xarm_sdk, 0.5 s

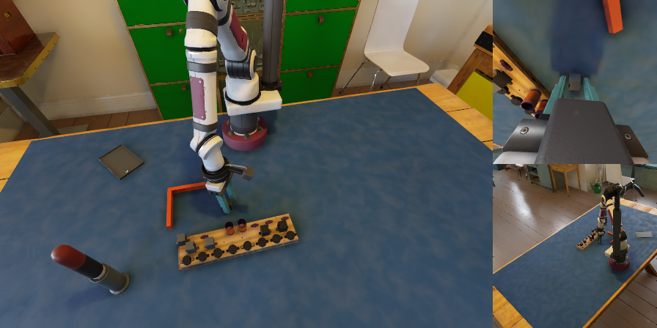R 301 -99 18, 7 11 -99, -87 50 0, 33. Camera 654 -95 614, -63 9 -77, 18 98 -3
arm.set_servo_cartesian([300.8, -99.3, 18.1, -179.9, 7.5, -120.0])
arm.set_gripper_position(356)

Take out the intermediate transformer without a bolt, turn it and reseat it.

arm.set_servo_cartesian([301.4, -99.4, 24.1, -179.9, 7.5, -120.2])
arm.set_gripper_position(5)
